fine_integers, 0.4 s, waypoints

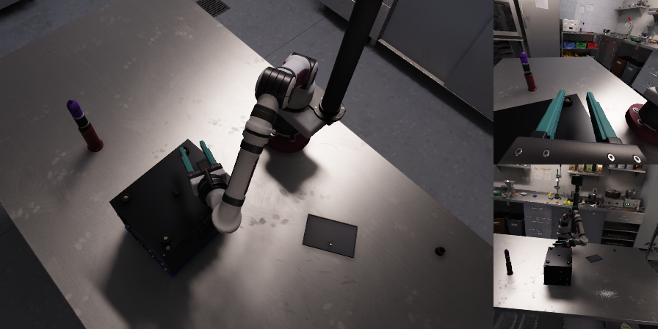R 350 -25 236, -32 -89 -32, -94 34 0, 42. Camera 618 413 1078, -35 -33 -88, -73 68 4
34969,-2492,23629,11485,-16241,8162,4209

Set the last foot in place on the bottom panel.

26469,10209,20793,9265,-18021,6746,4209
